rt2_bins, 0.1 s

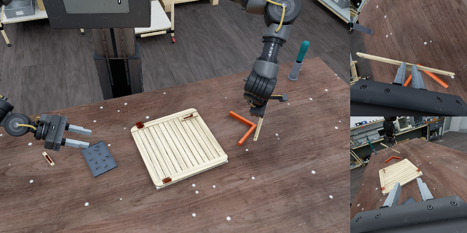R 469 -46 207, 0 92 -38, 100 0 0, 43. L 290 611 135, -38 39 -84, 79 -34 -51, 17. Base. Camera 1105 216 1007, -67 4 -74, 5 100 1

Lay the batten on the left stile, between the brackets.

0 128 128 128 128 128 128 154 132 110 129 115 135 121 255 128 128 128
